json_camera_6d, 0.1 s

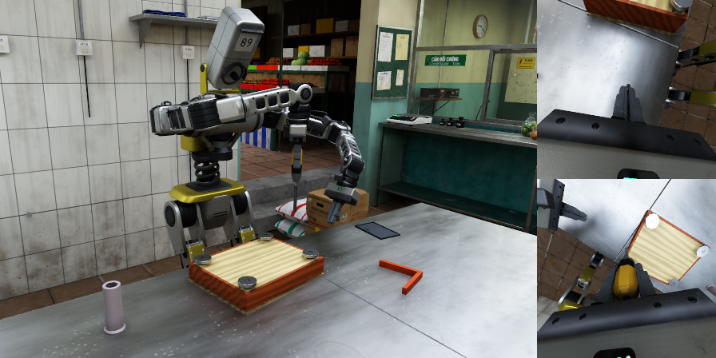R 87 -49 1294, -2 97 25, -9 24 -97, 31. L 215 139 1459, -41 90 -14, -68 -20 70, 2. Base. Camera 587, 2 -97 -25
{"right": {"position": [0.087, -0.049, 1.294], "rotation": [0.996, 0.042, -0.082, -0.090, 0.245, -0.965], "gripper": 0.031}, "left": {"position": [0.215, 0.139, 1.459], "rotation": [-0.609, -0.379, -0.697, -0.681, -0.200, 0.704], "gripper": 0.002}, "base": [0.000, 0.000, 0.000]}

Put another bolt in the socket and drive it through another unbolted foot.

{"right": {"position": [0.087, -0.050, 1.294], "rotation": [0.996, 0.041, -0.081, -0.089, 0.245, -0.966], "gripper": 0.000}, "left": {"position": [0.175, 0.138, 1.420], "rotation": [-0.527, -0.614, -0.588, -0.608, -0.212, 0.765], "gripper": 0.000}, "base": [0.000, 0.000, 0.000]}
